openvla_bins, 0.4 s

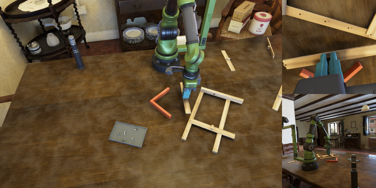R 206 3 892, 2 67 74, -1 74 -67, 7. Camera 1508, -4 -67 -74

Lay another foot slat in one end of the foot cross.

164 125 126 126 89 85 0
